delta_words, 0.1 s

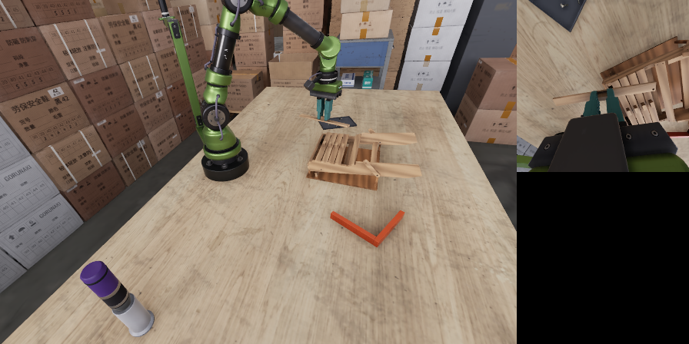R 203 376 814, -1 100 0, 77 0 -64, 17. Camera 504, -6 60 80, 100 10 0

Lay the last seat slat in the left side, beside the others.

R right 12 near 29 cw 16 close 17
